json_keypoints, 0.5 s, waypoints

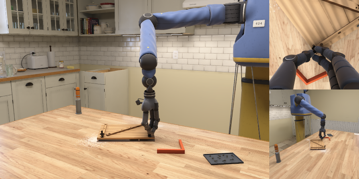R 750 -469 67, -1 3 -100, -100 9 1, 0, tips 0 -10 176, 15 10 178, -15 4 176. Base. Camera 1839 131 523, -83 -53 -19, -54 84 0
{"arm": {"points": [751.3, -472.5, 187.1, 760.3, -469.7, 67.0, 740.4, -468.0, 67.2], "thumb": [0.0, -10.2, 176.4], "index": [15.2, 10.3, 178.0], "middle": [-15.2, 3.7, 176.3]}, "base": [0.0, 0.0, 0.000]}

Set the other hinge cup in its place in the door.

{"arm": {"points": [760.6, -466.4, 185.1, 763.3, -467.7, 64.8, 743.4, -465.9, 66.0], "thumb": [0.0, -5.1, 175.2], "index": [15.2, 1.7, 174.3], "middle": [-15.2, 1.9, 175.5]}}
